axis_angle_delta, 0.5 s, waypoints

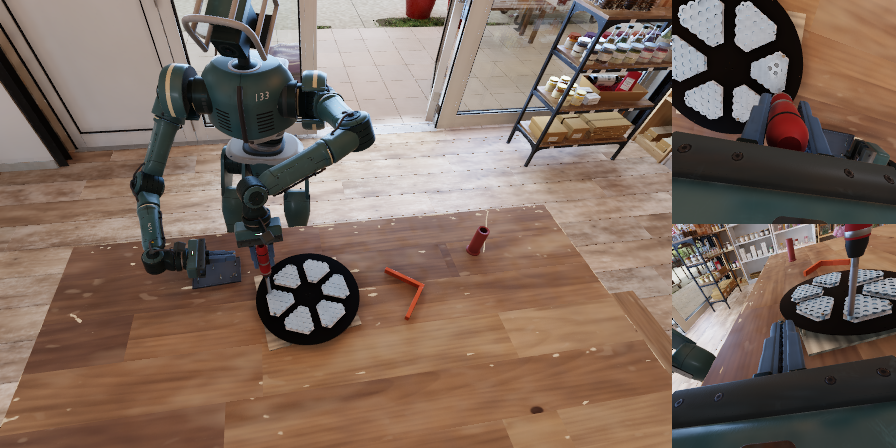R 472 -12 101, -23 96 -13, 97 24 0, 2. L 558 110 201, 25 6 -97, 25 -97 0, 30. Base. Camera 1100 282 983, -66 1 -75, -2 100 4

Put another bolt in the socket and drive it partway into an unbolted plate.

right position: 0.0 0.0 0.0; gripper: 0.0
left position: -0.1 0.0 0.7; rotation: 0.01 0.00 1.00 2.0; gripper: 0.0
base: 0.0 0.0 0.0
